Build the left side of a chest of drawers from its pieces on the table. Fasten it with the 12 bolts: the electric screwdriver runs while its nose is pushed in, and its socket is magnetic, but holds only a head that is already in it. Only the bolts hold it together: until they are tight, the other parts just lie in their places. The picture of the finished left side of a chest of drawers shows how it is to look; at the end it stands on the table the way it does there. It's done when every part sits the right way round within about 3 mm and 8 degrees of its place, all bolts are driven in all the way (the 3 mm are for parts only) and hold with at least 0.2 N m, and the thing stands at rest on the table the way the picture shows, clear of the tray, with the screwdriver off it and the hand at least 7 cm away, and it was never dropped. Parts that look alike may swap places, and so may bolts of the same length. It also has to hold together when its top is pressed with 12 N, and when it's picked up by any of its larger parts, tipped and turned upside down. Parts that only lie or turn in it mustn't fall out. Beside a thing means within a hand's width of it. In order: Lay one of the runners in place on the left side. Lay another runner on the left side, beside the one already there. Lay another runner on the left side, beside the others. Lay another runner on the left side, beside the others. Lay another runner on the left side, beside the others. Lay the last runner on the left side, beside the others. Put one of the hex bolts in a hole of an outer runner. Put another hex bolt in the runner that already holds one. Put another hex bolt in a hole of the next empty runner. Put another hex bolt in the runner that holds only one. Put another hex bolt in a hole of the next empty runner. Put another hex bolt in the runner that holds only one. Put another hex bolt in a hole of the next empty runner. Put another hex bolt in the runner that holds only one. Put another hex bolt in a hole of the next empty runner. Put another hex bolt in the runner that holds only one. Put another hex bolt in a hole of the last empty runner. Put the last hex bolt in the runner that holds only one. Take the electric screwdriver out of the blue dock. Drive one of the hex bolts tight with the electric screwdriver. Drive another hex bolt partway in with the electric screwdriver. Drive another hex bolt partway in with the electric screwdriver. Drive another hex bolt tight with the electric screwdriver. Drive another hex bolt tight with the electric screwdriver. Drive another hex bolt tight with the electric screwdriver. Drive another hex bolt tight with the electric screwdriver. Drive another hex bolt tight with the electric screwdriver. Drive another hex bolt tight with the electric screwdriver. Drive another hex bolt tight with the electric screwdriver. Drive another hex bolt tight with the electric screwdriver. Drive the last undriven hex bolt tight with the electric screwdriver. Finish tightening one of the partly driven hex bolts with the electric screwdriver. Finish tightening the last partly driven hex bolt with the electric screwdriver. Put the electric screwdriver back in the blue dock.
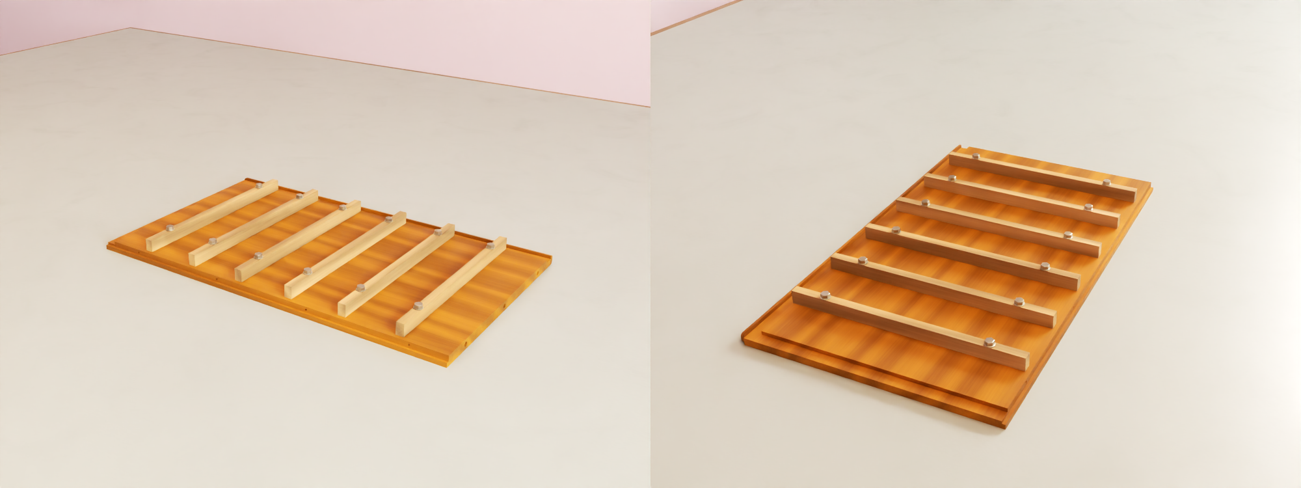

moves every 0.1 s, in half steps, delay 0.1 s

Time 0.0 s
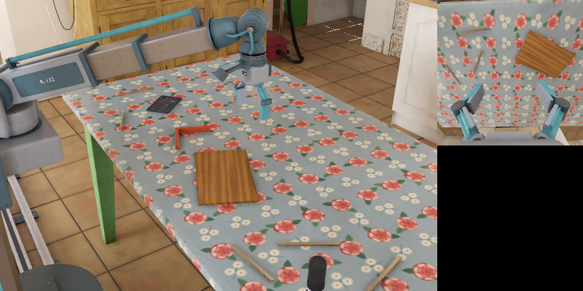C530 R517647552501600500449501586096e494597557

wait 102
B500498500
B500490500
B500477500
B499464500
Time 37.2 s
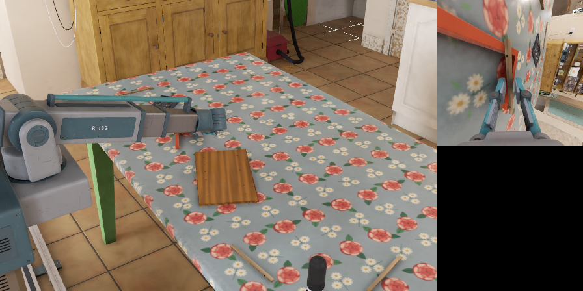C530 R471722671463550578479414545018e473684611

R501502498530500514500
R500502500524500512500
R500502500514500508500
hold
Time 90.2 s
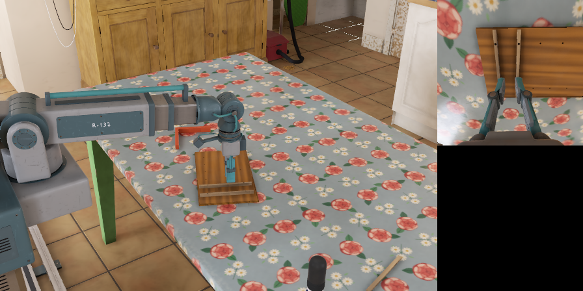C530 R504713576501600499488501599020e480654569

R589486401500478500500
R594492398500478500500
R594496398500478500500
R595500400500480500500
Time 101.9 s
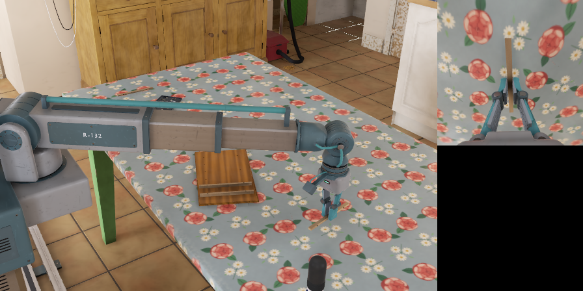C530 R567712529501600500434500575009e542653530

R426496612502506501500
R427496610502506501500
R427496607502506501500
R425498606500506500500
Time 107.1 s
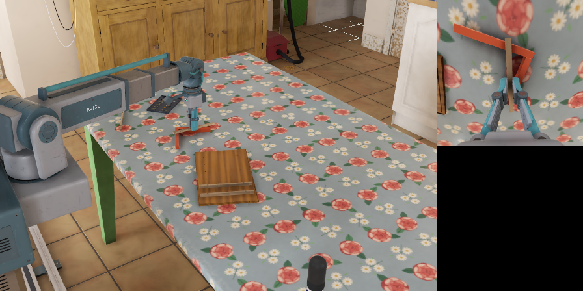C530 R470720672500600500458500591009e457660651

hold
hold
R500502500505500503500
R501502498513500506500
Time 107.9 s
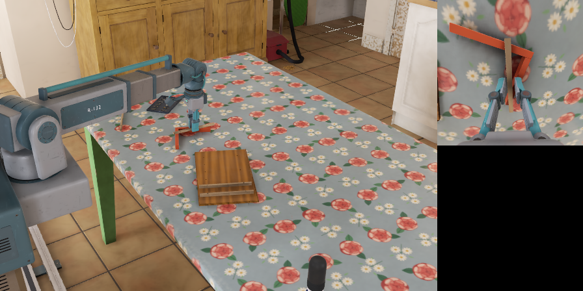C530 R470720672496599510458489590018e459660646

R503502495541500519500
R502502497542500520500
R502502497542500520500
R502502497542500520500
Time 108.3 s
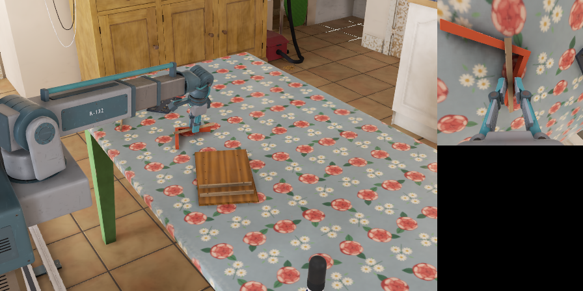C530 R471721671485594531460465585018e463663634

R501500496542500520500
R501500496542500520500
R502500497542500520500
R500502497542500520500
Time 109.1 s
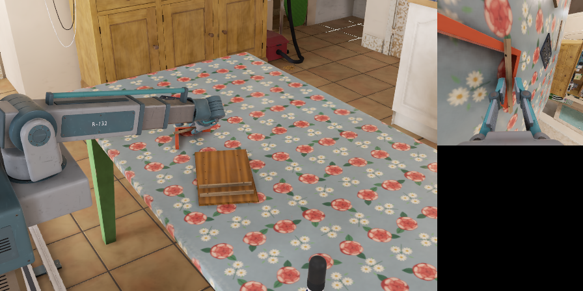C530 R471721671467564570473423558018e472678615

R502502497538500519500
R503502500535500517500
R503502500530500514500
R501500498525500513500
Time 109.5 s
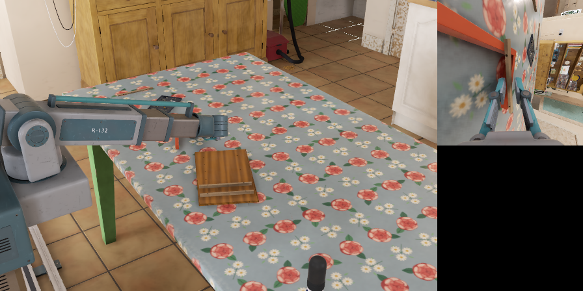C530 R471722670461543582482410539018e475689609

R501500498
R501500498509500504500
hold
hold
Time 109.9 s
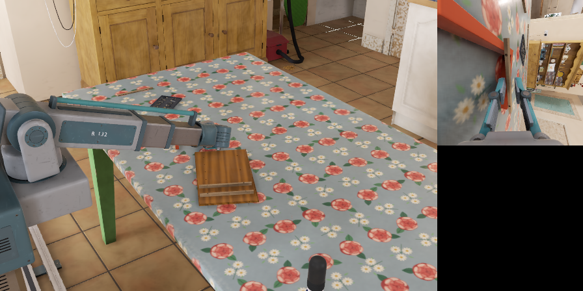C530 R471721670459531586487405529018e476694607

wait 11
R500500500500500500482
hold
hold
hold
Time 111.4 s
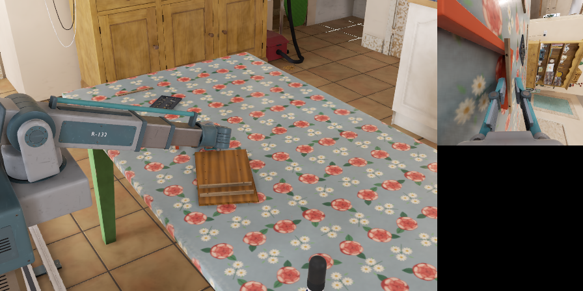C530 R471722670459531586487405528014e476695607

hold
hold
hold
hold
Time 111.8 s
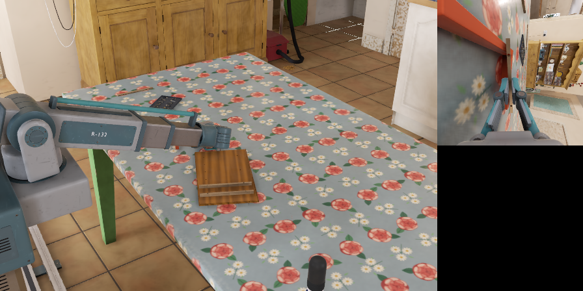C530 R471722670459531586487405528005e476695607

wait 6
R500494500
R500482500
R502466494496500499500
R505454479490502498500
R512450459481502496500
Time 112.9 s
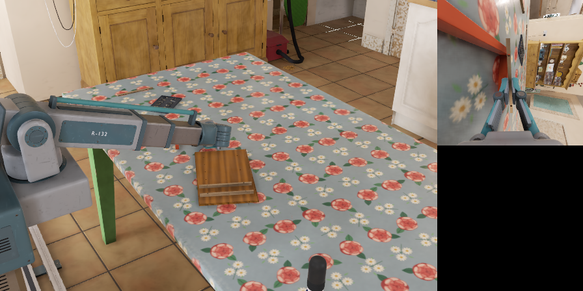C530 R471719670459531586487405528005e476692607

R519456438472504495500
R526466421463504494500
R531476411459506493500
R533484408455506491500
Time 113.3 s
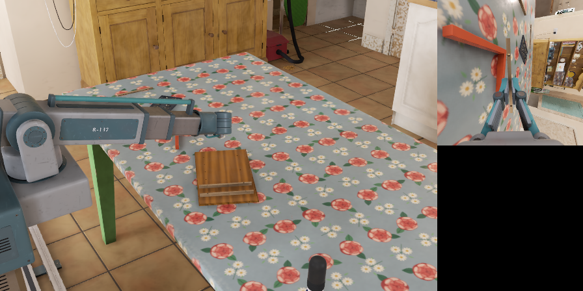C530 R474712661462544581485410542005e476680601

R535492405454508489500
R534496404454508489500
R535498402454510489500
R534500404454510489500
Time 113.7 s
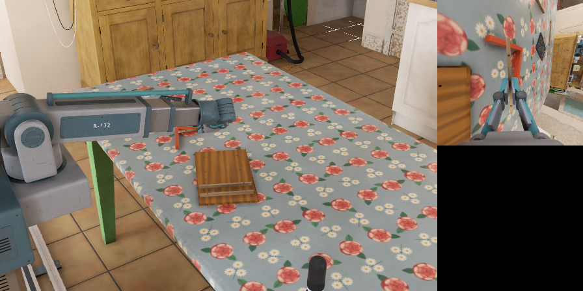C530 R480710645468565569483425564005e477668593

R535502405453510487500
R534502404453510487500
R534502404453510487500
R534502404456510486500
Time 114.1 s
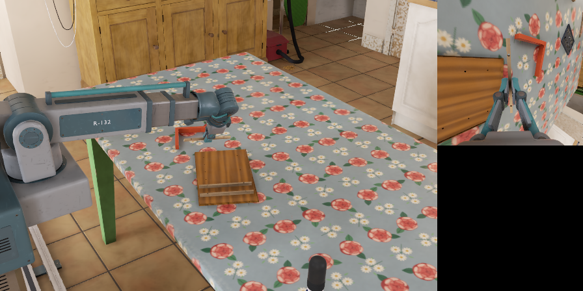C530 R485710629476583551483445582005e477659588

R535504405456512486500
R533508408457512484500
R531510411457512484500
R527512416462510485500
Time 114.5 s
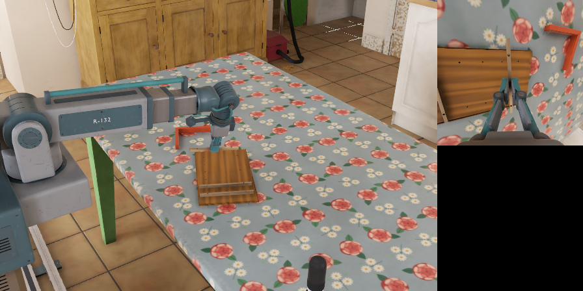C530 R491710613486594530485468594005e477654585

R525516422466508486500
R524522431469508488500
R520528441472508488500
R516532453478506489500
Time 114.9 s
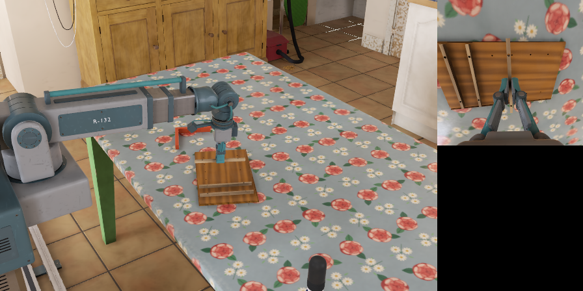C530 R495713600495599511489489599005e476654582

R510538468485504494500
R507540480491502496500
R504536491
R502526497
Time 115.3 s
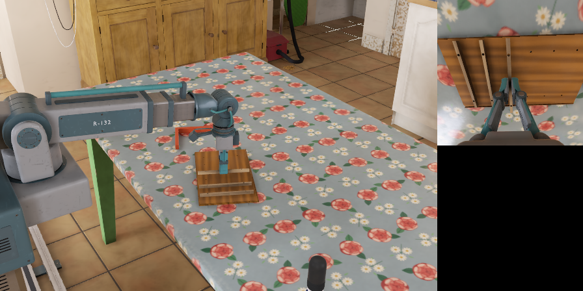C530 R498719593499600501492499600005e476658582

hold
hold
hold
hold
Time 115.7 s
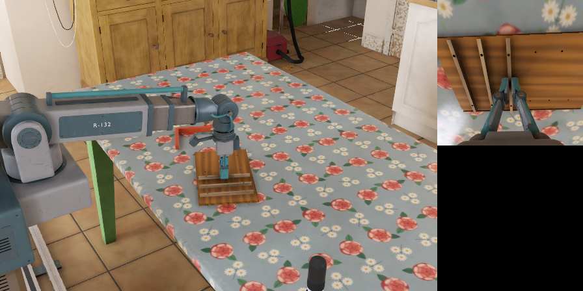C530 R498722593500600500492500600005e476661582

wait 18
R500502500
R499504502
R499506502500502500500
hold
hold
hold
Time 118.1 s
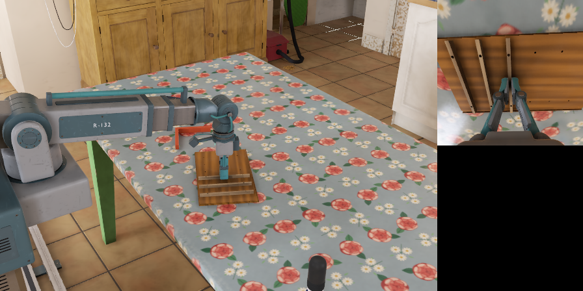C530 R498723593500600500492500600005e476662582

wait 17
R500500500500500500514
hold
hold
hold
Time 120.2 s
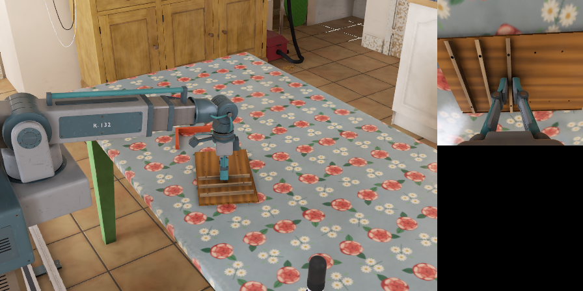C530 R498723593500600500493500600017e476662582

hold
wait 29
R500498500
R500486500
R496470502500498500500
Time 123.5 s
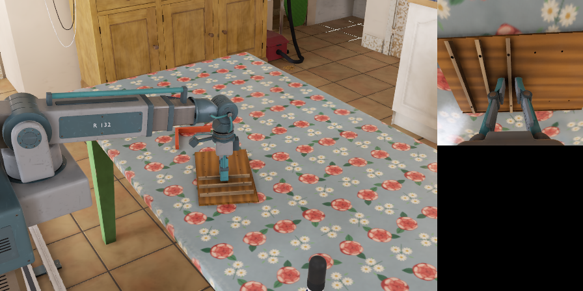C530 R498723593500600500493500600020e476661582

R488456511500494500500
R474450526500488500500
R456456545500480500500
R438464564500470500500
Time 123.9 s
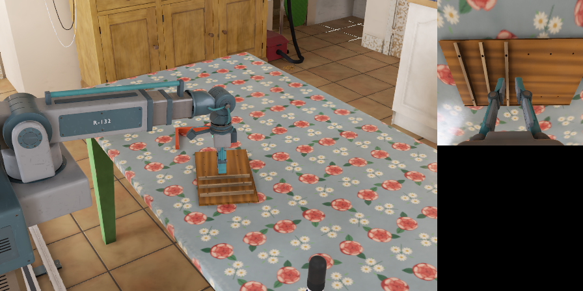C530 R495716595500600500488500599020e474657583

R423474578500464500500
R415482587500460500500
R409488590500458500500
R407494591502458501500
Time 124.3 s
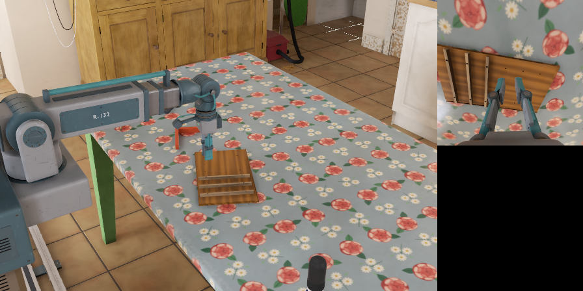C530 R483711608501600499468501595020e464652593

R407498591502456501500
R407498591502458501500
R406498592502458501500
R407496594502458501500
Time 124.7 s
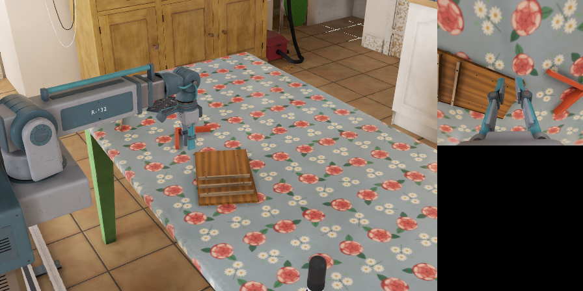C530 R467711624501600499446501584020e451651605

R409496595502456501500
R409496595502456501500
R409498595500456503500
R409500595500458503500
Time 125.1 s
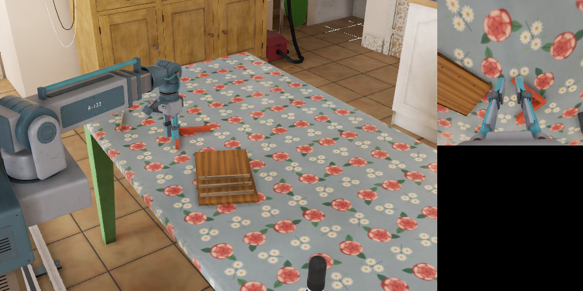C530 R452710640501600500427501568020e439651618

R410500593502458501500
R410500593502458501500
R407498594500458500500
R407498594500458500500
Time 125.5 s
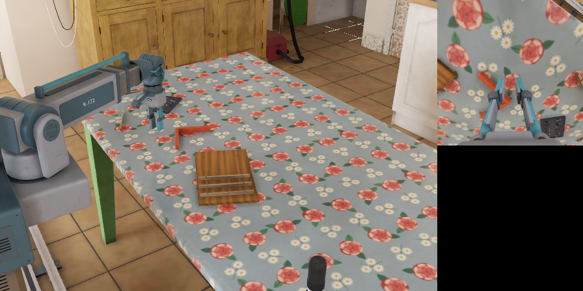C530 R437710655501600500413501548020e427651631

R406500595502458501500
R407500594502456501500
R408500592502456501500
R411498589500458503500
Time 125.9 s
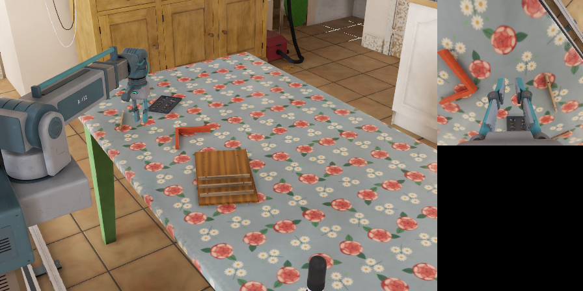C530 R421710671501600500403501525020e415651645

R414498581500460503500
R421498574502464501500
R430498565500468500500
R440498558500474500500
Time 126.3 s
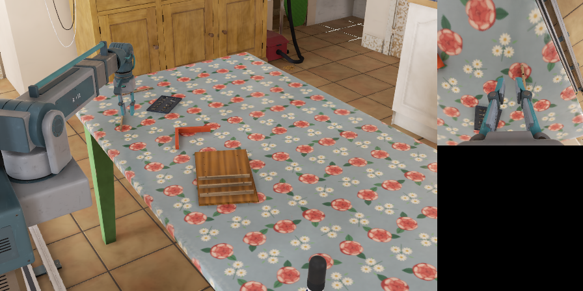C530 R407710685500600500400500503020e403651659

R452498547500480500500
R465500536502484501500
R478500521
hold
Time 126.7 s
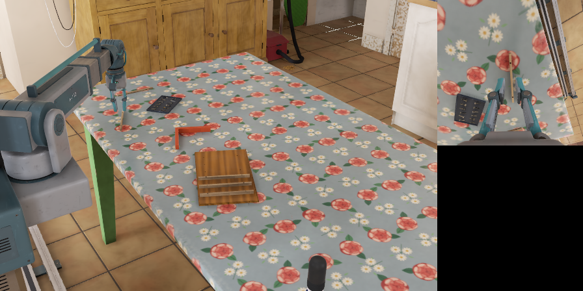C530 R399709692501600500400501491020e396651667

hold
hold
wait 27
R500504507
R498512516
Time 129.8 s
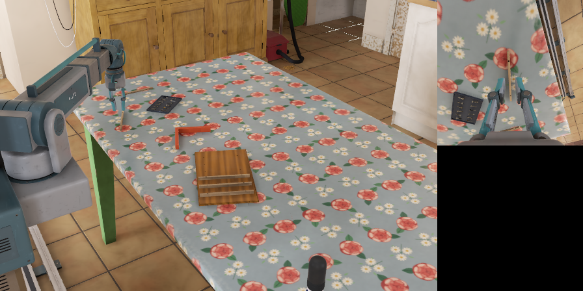C530 R398709693500600501400500490020e395651668

R499524526
R499536533
R500546532
R500552524
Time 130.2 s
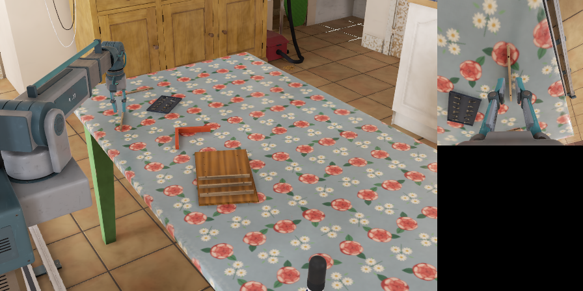C530 R398713697500600501400500490020e395653671

R498550516
R499544509
R499538504
R502530501
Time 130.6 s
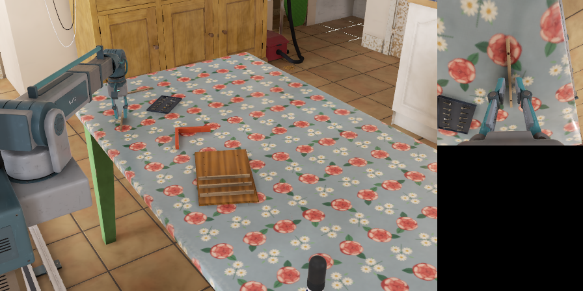C530 R398722700500600501400500490020e395660675

R503520500
hold
R500504500
hold
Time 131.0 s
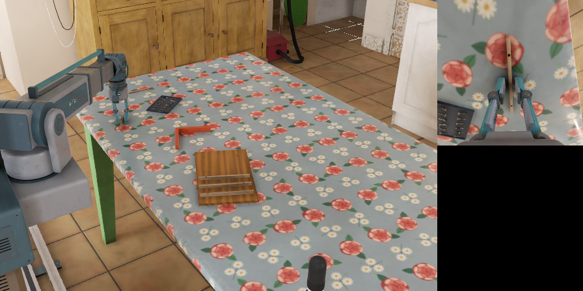C530 R398725700500600501400500490020e395664675

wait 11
R500500500500498500480
hold
hold
hold
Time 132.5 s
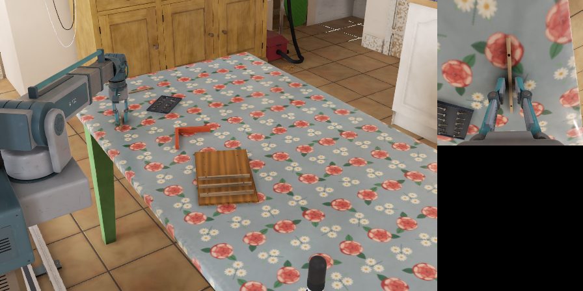C530 R398725700500600501401500489017e395664675

hold
hold
hold
hold
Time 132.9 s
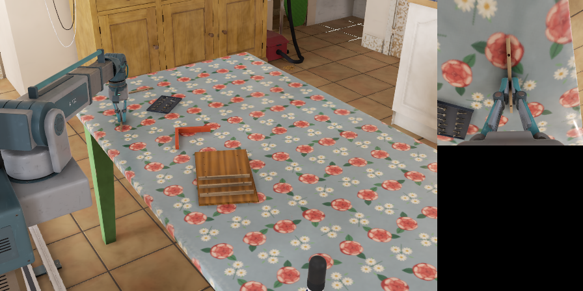C530 R398725700500600501401500489005e395664675

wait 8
R500490500
R501478498
R510462492500496500500
R524452480500490500500
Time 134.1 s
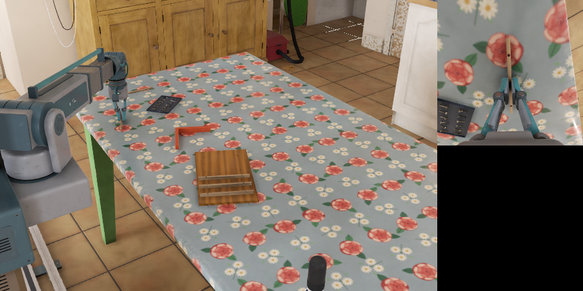C530 R398723700500600501401500489005e395663675

R542450461500482500500
R561454441500474500500
R580466424500466500500
R589476416500460500500
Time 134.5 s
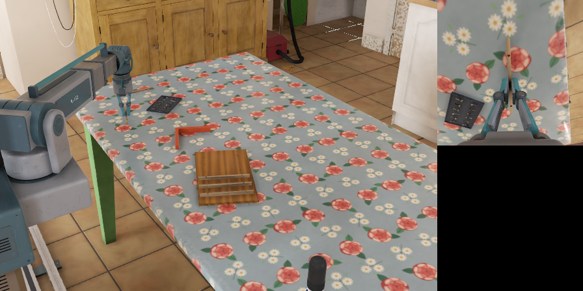C530 R406715693500600501402500478005e400656669

R595486410500458500500
R594492408500458500500
R593496406500458500500
R590496407498456499500
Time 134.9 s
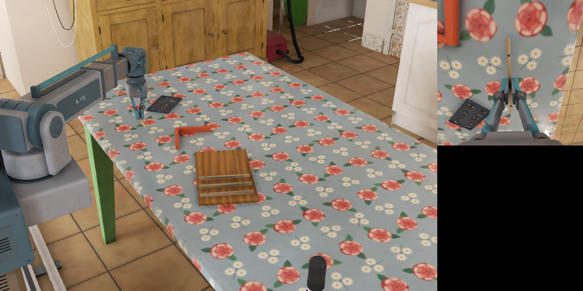C530 R421712678499600501410500456005e413653656

R592498408498456499500
R596500406498456499500
R596500406500456500500
R594498405500456500500
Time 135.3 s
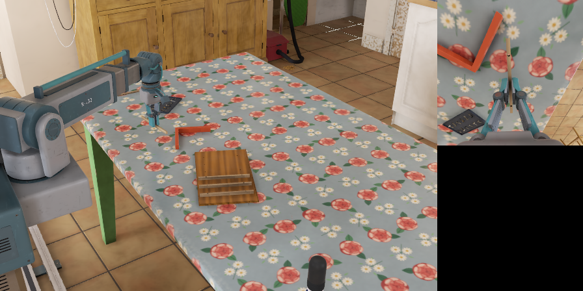C530 R437712663499600500424499435005e425653642

R593496406501458498500
R592496408501458498500
R593498409501458498500
R595500410500456500500
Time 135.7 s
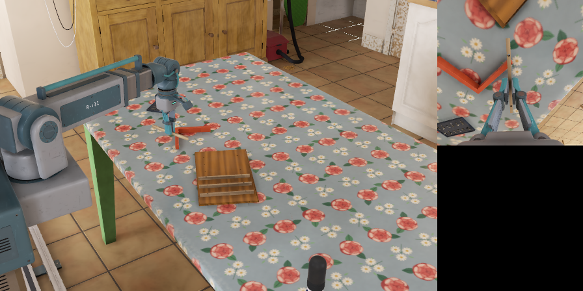C530 R453712647499600501442500418005e438652627

R595500410500456500500
R594500408498456499500
R594500408498456499500
R594500408500456497500
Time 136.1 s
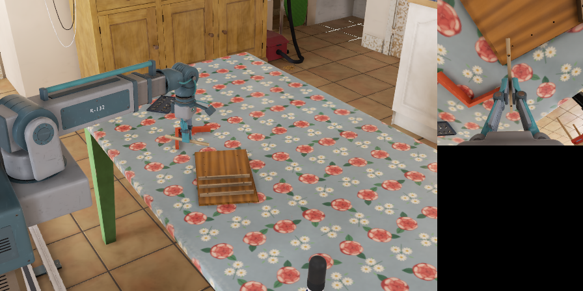C530 R468712632498600501465500406005e450652615

R592502411500458500500
R588506413500460500500
R581510420500464500500
R573516427501468498500
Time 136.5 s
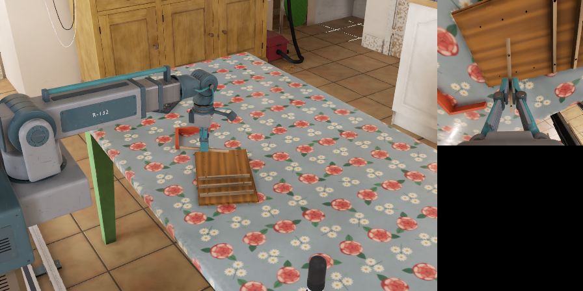C530 R484712617498600500488500401005e463653603

R564520437501472498500
R554526448498476499500
R541532463498482499500
R527536475498488499500
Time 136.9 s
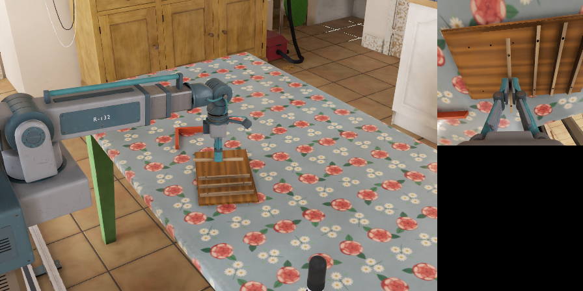C530 R494716606498600500504500400005e473655594

R516536487
R508530496
R503522500
hold
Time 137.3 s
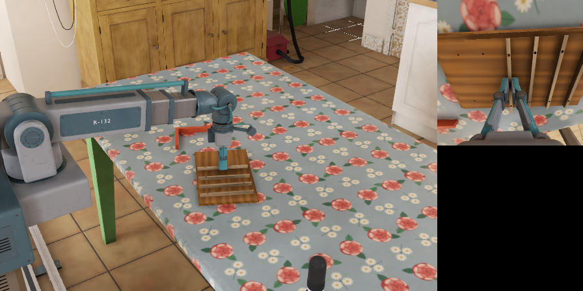C530 R497721604499600500508500400005e476660592

hold
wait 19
R499502502
R500504503
R500504503501500498500
